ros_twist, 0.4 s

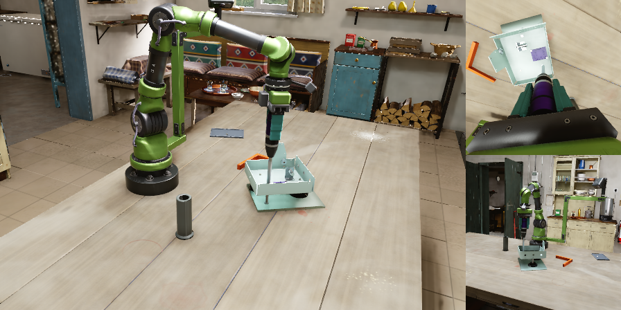R 384 40 997, 0 -1 -100, 54 -84 1, 38. Camera 668 -895 1361, -36 84 -41, 91 41 4

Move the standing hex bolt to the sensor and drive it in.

twist: {linear: {x: -0.003, y: 0.000, z: 0.004}, angular: {x: 0.02, y: -0.02, z: -0.26}}
gripper: {position: 0.027}
